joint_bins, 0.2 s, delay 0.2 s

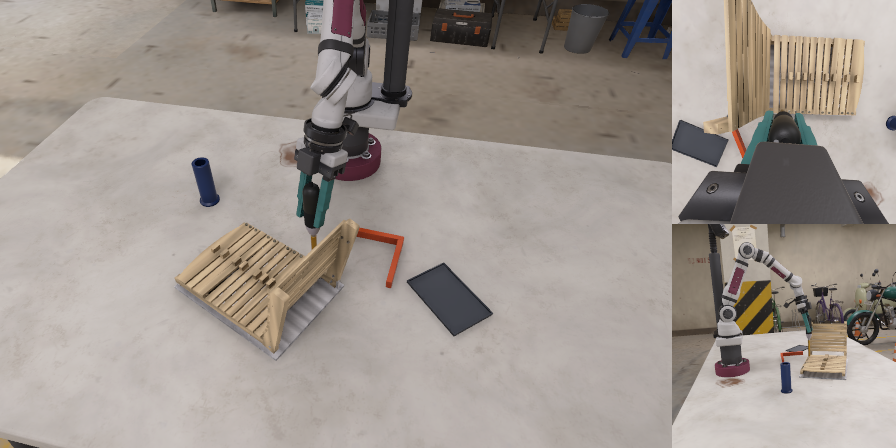R joints -7 16 113 -26 45 33, 403 10 179, 23 -13 -96, -46 -89 1, 31. Camera 993 191 765, -69 -16 -70, -22 98 -1

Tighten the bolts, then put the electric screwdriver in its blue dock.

130 130 121 130 135 120 0
